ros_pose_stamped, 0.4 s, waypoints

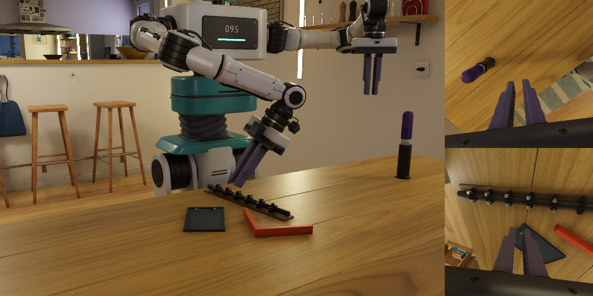R 391 -136 76, -25 -46 -85, 97 -5 -25, 13. L 359 400 287, 0 0 -100, -50 -87 0, 15. Base. Camera 1261 -707 379, -84 51 -20, 52 86 0
right_pose: {position: {x: 0.3908, y: -0.1360, z: 0.0760}, orientation: {x: 0.675, y: 0.686, z: -0.261, w: 0.078}}
right_gripper: {position: 0.0132}
left_pose: {position: {x: 0.3588, y: 0.3995, z: 0.2867}, orientation: {x: -0.966, y: 0.258, z: -0.002, w: 0.001}}
left_gripper: {position: 0.0150}
base: {forward: 0.0000, left: 0.0000, turn_left: 0.000}

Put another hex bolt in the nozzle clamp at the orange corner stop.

right_pose: {position: {x: 0.3748, y: -0.1819, z: 0.0701}, orientation: {x: 0.723, y: 0.606, z: -0.331, w: -0.023}}
left_pose: {position: {x: 0.3588, y: 0.3993, z: 0.2862}, orientation: {x: -0.966, y: 0.259, z: -0.001, w: 0.001}}
